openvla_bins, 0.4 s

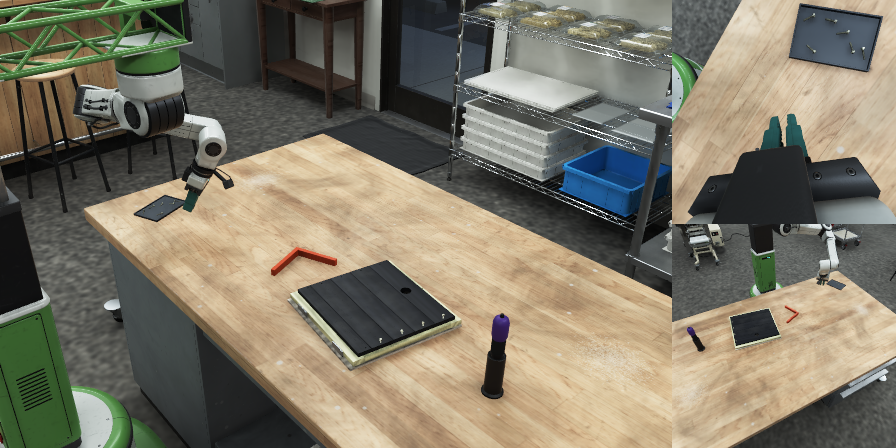R -438 -55 2135, -40 78 49, 12 -48 87, 11. Base. Camera 1077, -1 -87 -49

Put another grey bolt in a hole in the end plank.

79 121 154 128 77 99 30 128 128 128
